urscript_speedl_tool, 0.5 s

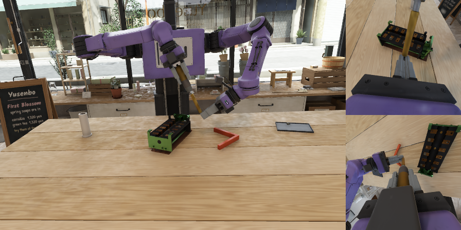R 34 203 954, 40 90 -17, -90 42 11, 30. L 110 350 924, -81 58 10, 19 10 98, 3. Base. Camera 475, -2 35 94, 100 6 0

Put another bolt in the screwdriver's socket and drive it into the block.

speedl(in_tool([-0.001, -0.001, -0.004, 0.00, 0.00, 0.00]), a=5) # right
rq_move(255) # right
speedl(in_tool([0.000, 0.000, 0.000, 0.00, 0.00, 0.00]), a=5) # left
rq_move(255) # left
set_base([0.000, 0.000, 0.000])
